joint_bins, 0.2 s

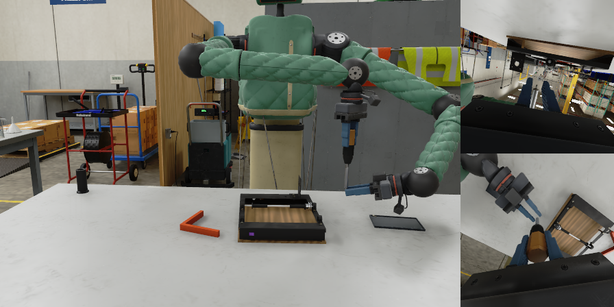R joints 84 9 -93 93 -97 86 -143, 707 211 265, 1 0 -100, 74 -67 0, 31. L joints 48 52 -73 86 148 -68 74, 710 221 109, -25 -94 -24, 96 -26 0, 20. Torso joints 787. Camera 1870 -38 475, -97 -10 -21, -10 99 0

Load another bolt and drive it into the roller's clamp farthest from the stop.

129 128 129 128 129 129 128 48 126 129 131 127 127 125 128 46 128
